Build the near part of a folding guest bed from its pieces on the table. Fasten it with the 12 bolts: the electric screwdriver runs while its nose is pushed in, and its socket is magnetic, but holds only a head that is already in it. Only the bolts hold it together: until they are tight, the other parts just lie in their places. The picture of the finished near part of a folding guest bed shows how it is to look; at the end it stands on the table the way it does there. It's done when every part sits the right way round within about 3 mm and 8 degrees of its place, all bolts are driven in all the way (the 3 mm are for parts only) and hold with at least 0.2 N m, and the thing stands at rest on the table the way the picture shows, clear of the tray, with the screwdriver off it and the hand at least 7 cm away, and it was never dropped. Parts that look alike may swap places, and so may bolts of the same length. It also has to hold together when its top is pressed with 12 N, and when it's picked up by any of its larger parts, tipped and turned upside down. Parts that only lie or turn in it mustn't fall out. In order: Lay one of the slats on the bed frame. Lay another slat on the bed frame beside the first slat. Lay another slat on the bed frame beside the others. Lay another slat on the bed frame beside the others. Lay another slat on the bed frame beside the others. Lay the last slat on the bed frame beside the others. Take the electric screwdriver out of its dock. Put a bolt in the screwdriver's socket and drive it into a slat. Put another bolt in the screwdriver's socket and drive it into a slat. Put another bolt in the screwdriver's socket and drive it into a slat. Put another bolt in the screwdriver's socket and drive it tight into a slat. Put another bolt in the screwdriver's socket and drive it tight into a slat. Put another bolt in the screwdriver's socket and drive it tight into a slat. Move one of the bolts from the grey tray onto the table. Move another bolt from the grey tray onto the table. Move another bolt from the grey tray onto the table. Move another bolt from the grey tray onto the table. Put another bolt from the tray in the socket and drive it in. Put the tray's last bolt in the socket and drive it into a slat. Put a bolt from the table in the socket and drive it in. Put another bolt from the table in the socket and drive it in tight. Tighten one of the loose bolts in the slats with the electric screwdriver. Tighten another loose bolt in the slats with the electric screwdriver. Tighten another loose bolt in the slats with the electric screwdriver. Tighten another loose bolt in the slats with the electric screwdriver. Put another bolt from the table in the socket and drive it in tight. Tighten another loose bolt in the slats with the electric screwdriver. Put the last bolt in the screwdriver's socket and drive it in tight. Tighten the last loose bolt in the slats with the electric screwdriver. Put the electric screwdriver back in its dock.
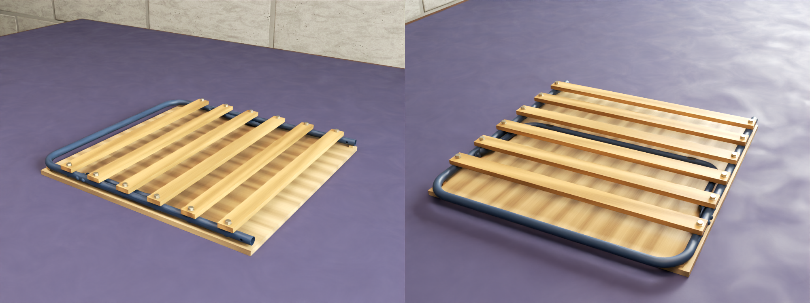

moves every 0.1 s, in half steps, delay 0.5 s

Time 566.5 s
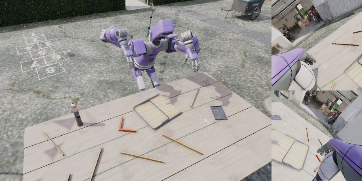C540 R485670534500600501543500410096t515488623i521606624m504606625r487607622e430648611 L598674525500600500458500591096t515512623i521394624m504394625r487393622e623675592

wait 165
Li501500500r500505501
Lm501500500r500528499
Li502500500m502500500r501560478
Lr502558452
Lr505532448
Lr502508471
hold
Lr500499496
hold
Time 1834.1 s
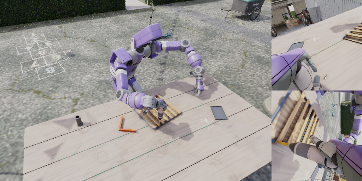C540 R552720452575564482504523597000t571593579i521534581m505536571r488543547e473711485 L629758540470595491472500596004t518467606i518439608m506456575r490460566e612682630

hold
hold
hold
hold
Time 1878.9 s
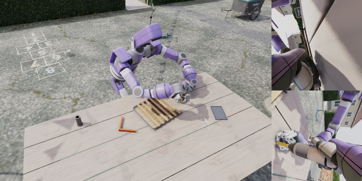C540 R604722510580559507492499600000t572592579i521534581m504536571r488543547e504715498 L595764518487546412599500485000t518459606i519446607m507455563r490457556e607710618

hold
hold
hold
hold
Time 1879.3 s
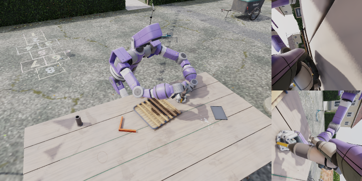C540 R604722510580560507491499600000t572592579i521534581m504536571r488543547e504715498 L595764518487546412599500485000t518459606i519446607m507455563r490457556e607710618

hold
R501504506496500500500
R501500515488502499500
R500500522483502497500
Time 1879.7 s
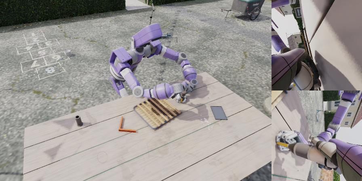C540 R604722510580560508491499600000t572592579i521534581m504536571r488543547e504715498 L595764518487546412599500485000t518459606i519446607m507455563r490457556e607710618

R496500524483502497500
R504502514490500502500
R521508499501498515500
R529512482511496519500
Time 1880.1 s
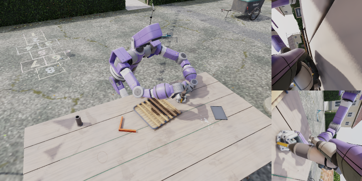C540 R605722512580560505492503600000t572592579i521534581m504536571r488543547e503715498 L595764518487546412599500485000t518459606i520446607m507455563r490457556e607710618

R521512470522496514500
R510512464527498505500
R499512465525502497500
R486510471519504489500
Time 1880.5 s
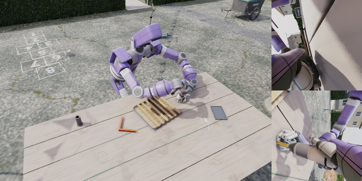C540 R606722514578563501491508599000t572592579i521534581m504536571r488543547e506713498 L595764518487546412599500485000t518459606i520446607m507455563r490457556e606710618

R472504482509506482500
R466498498498508477500
R469494519485508478500 Lt502495498
R484494527481504489500
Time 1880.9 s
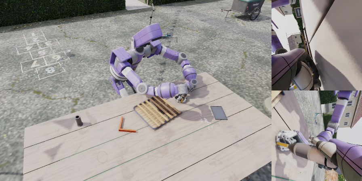C540 R608724508575565514489491599000t572592579i521534581m504536571r488543547e511709501 L595764518487546412599500485000t518459606i520446607m507455563r490457556e607710618

R510498522486500507500 Li500504498
R523504511492498515500
R516504506 Lt502495497
hold
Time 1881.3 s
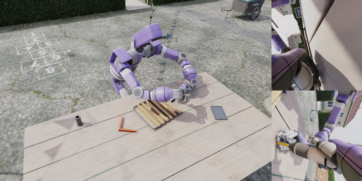C540 R602723507583554510492493599000t572592578i521534581m504536571r488543547e501718498 L595764518487546412599500485000t518459606i520446607m507455563r490457556e607710618

R500502500500500500500
R500502500e496498495
hold
hold
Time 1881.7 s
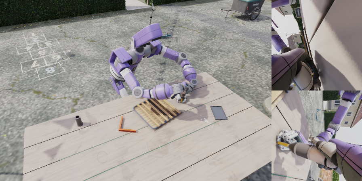C540 R605723510580560507492499600000t572592578i521534581m504536571r488543547e504715498 L595764518487545412599500485000t518459606i519446607m507455563r490457556e607710618

hold
hold
R499502498
R499498498
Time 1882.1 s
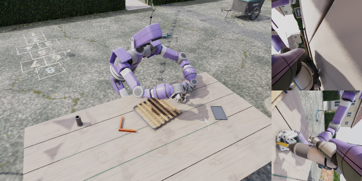C540 R605723510580560507492499600000t572592579i521534581m504536571r488543547e504715498 L595764518487546412599500485000t518459606i519446607m507455563r490457556e607710618

R499494498
R499490498
R498486496
R497482495
R499478494
R502474495
R507476497 Lt500497499r500500501
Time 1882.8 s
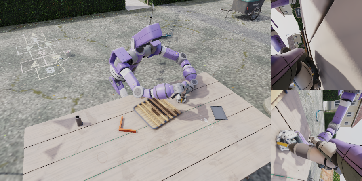C540 R605722510580560507492499600000t572592579i521534581m505536571r488543547e504715498 L595764518487546412599500485000t518459606i519446607m507455563r490457556e607710619

R510480498 Li501504498
R508486498 Lt500496498
hold
Lr500500499
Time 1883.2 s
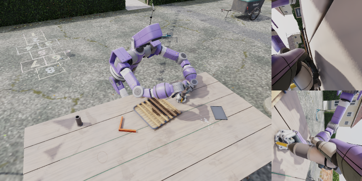C540 R605718509580559507492499600000t572592579i521534581m504536571r488543547e504713497 L595764517487546412599500485000t518458605i519447607m507455563r490457556e607710618

hold
hold
hold
hold
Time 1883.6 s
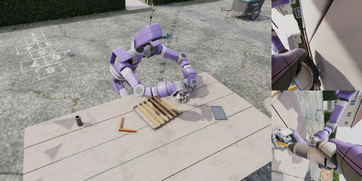C540 R606716509580559507492499600000t572592579i521534581m504536571r488543547e506710497 L595764517487546412599500485000t518458605i519447607m507455563r490457556e607710618

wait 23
R498492490 L500498509t500497498i500503498m500500501r500500501
R493484481501500502500 L502488519t500500499i500501500m500501505r500501505
R488470470 L504472527501500502500t500506501i499495501m500500506r500503507
R485462465501502502500 L505458533501498502500t500503501i500498501m499501508r500501506
R481454456497504504500 L510448531504492500500t500507501i499493500r500501506
R473452453494506505500 L518440525509484500500m500501504
R464460444487508506500 L527436520516472501500t500504500m500500502
R454478436481510507500 L534440515525460501500
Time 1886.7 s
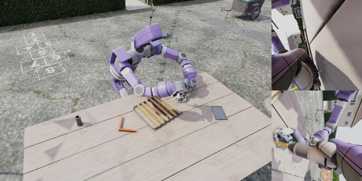C540 R605714506580559507492499600000t572592579i521534581m504536571r488543547e506708496 L595763520487546412599500485000t518459605i519447607m507456566r490458559e607708622

R450502433477510507500e456486472 L542450509529450504500
R455526437479510508500 L545462507530446508500m500500501
R466542452484508508500 L550474507531444510500
R477544471489504505500 L551480505530444512500e503428492
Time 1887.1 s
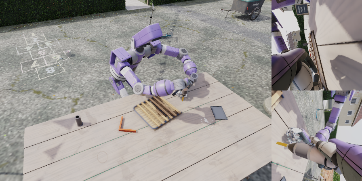C540 R601705496579561503495502600000t572592578i521534581m504536571r488543547e504702492 L598752526494550414600501494002t518466606i518440608m506457573r490460566e610699632

R486532485493502503500 L551486505530444517500
R493512494 L551490505527444520500
L554496506526442523500
L555496505525442524500e498456468
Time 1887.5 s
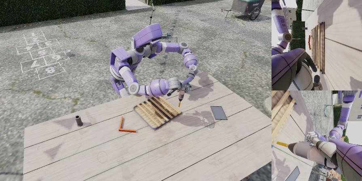C540 R591707482576563488502517599000t572592579i521534581m504536571r488543547e495701488 L608743528521567429595501530004t518467606i518439608m506457574r490460566e611686637

R500498500 L555498505521442525500e498480472
Re498502496 L556502506518442529500e500494476
L556502506515444531500
L560502505512444530500
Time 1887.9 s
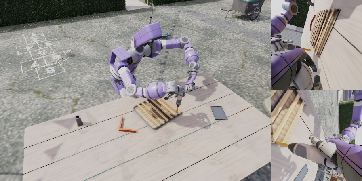C540 R589713479575564484503521598000t572592579i521534581m504536571r488543547e492703488 L620741530535583457575502566004t518467606i518439608m506457574r490460566e611672632

L558510506508442531500
L559514507505442533500
L558516510502444532500
L559518512498444532500
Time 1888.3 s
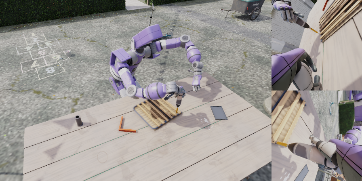C540 R589713479575564484503521598000t572592579i521534581m504536571r488543547e493704487 L632741533530594484542502591004t518467606i518439608m506457574r490460566e610669627

L559522512495444531500
L559526512491444528500
L557534513489446528500
L553540514485450525500
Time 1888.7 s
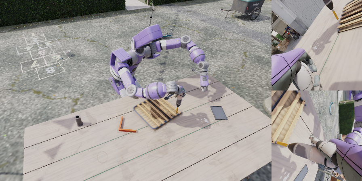C540 R589713479575564484503521598000t572592579i521534581m504536571r488543547e493704487 L644744534509600498500502600004t518467606i518439608m506457574r490460566e610670620

L546546513488458521500
L536548510490466516500
L520534504493480508500
hold
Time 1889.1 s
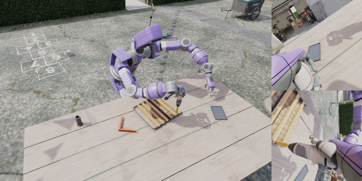C540 R589713479575564484503521598000t572592579i521534581m504536571r488543547e493704487 L655749536487599494460501592004t518467606i518439608m506457574r490460566e611676617

hold
hold
hold
hold
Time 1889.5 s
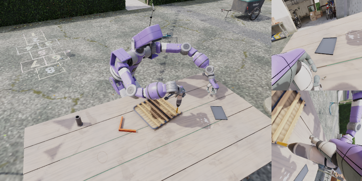C540 R589713479575564484503521598000t572592579i521534581m504536571r488543547e493704487 L664758538476595480436500577004t518467606i518439608m506457574r490460566e611685615

hold
hold
hold
hold
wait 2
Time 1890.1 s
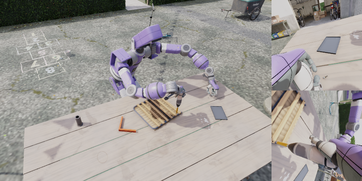C540 R589713479575564484503521598000t572592579i521534581m504536571r488543547e493704487 L664759538477595479435501576004t518467606i518439608m506457574r490460566e611685615

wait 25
R497500499
R495502498
R494506496
R494508496
R494506496
R497502499
hold
hold
hold
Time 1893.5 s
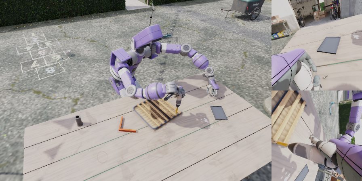C540 R588714478575564484503521598000t572592579i521534581m504536571r488543547e492704487 L664759538477595479435501576004t518467606i518439608m506457574r490460566e611685615

hold
hold
hold
hold
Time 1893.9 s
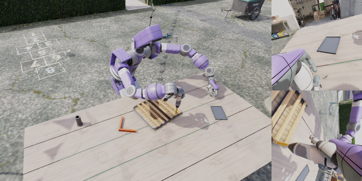C540 R588715478575564484503521598000t572592579i521534581m504536571r488543547e491705487 L664759538477595479435501576004t518467606i518439608m506457574r490460566e611685615

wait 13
R498500501
R498502501
R497502499
hold
R500500500
R500502500
hold
R498500501
hold
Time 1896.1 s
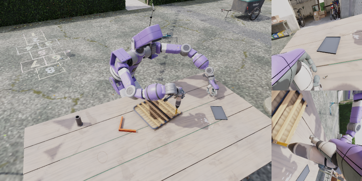C540 R587715478575564484503521598000t572592579i521534581m504536571r488543547e491705487 L664759538477595479435501576004t518467606i518439608m506457574r490460566e611685615

R499500503
hold
R500502500
R500498500
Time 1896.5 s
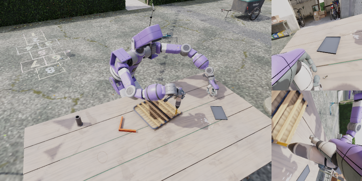C540 R587716478575564484503521598000t572592579i521534581m504536571r488543547e491706487 L664759538477595479435501576004t518467606i518439608m506457574r490460566e611685615

hold
hold
hold
hold
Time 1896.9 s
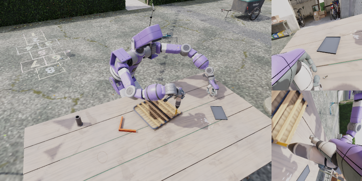C540 R587716478575564484503521598000t572592579i521534581m504536571r488543547e491706487 L664759538477595479435501576004t518467606i518439608m506457574r490460566e611685615

hold
hold
R497500499
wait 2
R500502500
hold
R500498500
R499500498
hold
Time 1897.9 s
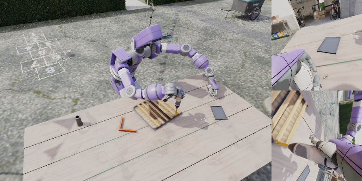C540 R587716478575564484503521598000t572592579i521534581m504536571r488543547e491706487 L664759538477595479435501576004t518467606i518439608m506457574r490460566e611685615

hold
hold
hold
hold
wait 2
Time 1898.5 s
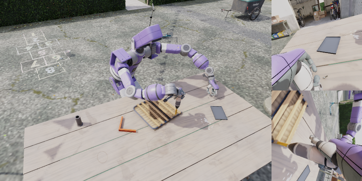C540 R587716478575564484503521598000t572592579i521534581m504536571r488543547e491706487 L664759538477595479435501576004t518467606i518439608m506457574r490460566e611685615

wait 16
R497498499
R497496499
hold
R502494499
hold
R503496501500500500500
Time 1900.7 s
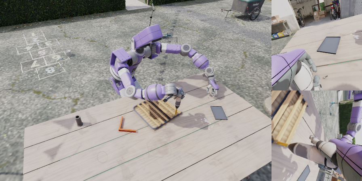C540 R587716478575564484503521598000t572592579i521534581m504536571r488543547e491706487 L664759538477595479435501576004t518467606i518439608m506457574r490460566e611685615

hold
R501500502
hold
R498500501
